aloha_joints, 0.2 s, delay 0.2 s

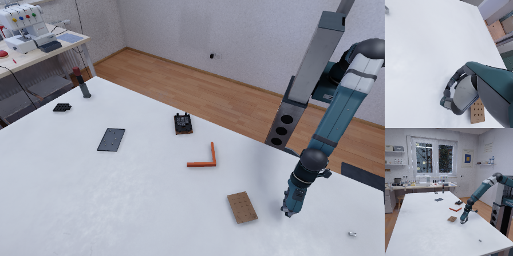R joints 97 59 79 20 -23, -17 -616 29, -20 26 -94, 20 -93 -30, 4, tips 18 32 107, 18 59 108, 7 43 69. Torso joints 641. Base. Camera -172 -1094 780, -33 62 -71, 88 48 2
[1.697, 1.038, 1.387, 0.353, -0.400, 0.04, 0.018, 0.032, 0.107, 0.018, 0.059, 0.108, 0.007, 0.043, 0.069, 0.641, 0.000, 0.000, 0.000]

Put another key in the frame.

[1.688, 1.057, 1.318, 0.518, -0.664, 0.01, 0.017, 0.034, 0.106, 0.019, 0.056, 0.107, 0.007, 0.043, 0.069, 0.641, 0.000, 0.000, 0.001]
